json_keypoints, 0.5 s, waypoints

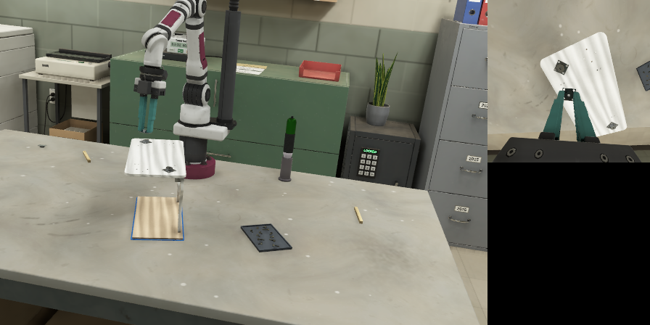R 363 -47 249, 13 -3 -99, 18 98 -1, 17. Camera 1778 473 669, -94 -15 -32, -19 98 9
{"arm": {"points": [347.6, -43.2, 367.6, 360.1, -65.1, 248.9, 366.9, -28.4, 248.7]}}

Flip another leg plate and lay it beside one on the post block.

{"arm": {"points": [299.0, 3.3, 341.6, 294.6, -10.7, 221.6, 305.3, 16.9, 221.7]}}
